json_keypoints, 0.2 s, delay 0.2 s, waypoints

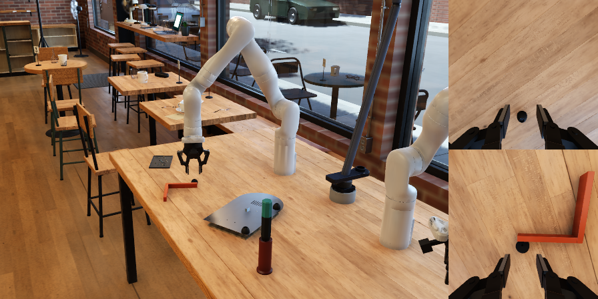R 476 -377 836, 0 0 -100, 93 -36 0, 42. L 202 650 863, 0 -1 -100, -59 -81 1, 42. Camera 1146 1254 1576, -42 -84 -35, -90 44 0
{"right": {"points": [476.7, -377.4, 955.7, 447.6, -366.1, 835.8, 505.1, -388.6, 835.6]}, "left": {"points": [202.2, 650.4, 982.9, 183.8, 624.4, 863.0, 220.4, 674.9, 862.7]}}

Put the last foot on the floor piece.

{"right": {"points": [476.2, -377.5, 956.9, 447.8, -365.9, 836.9, 505.2, -388.6, 837.0]}, "left": {"points": [148.3, 688.0, 972.9, 132.2, 660.5, 853.0, 164.4, 714.5, 852.8]}}
